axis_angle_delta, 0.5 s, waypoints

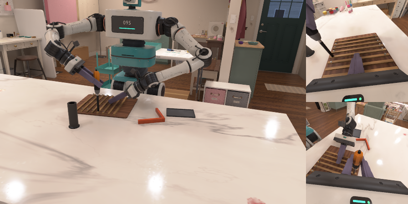R 508 13 161, -26 74 -62, 94 33 0, 27. L 398 12 31, 13 -84 -53, -99 -15 0, 0. Base. Camera 1454 561 495, -89 -26 -37, -30 95 4

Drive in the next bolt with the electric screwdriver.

right position: 0.1 -0.8 1.5; gripper: 0.0
left position: 0.0 0.1 -0.3; rotation: 0.81 0.59 0.02 0.4
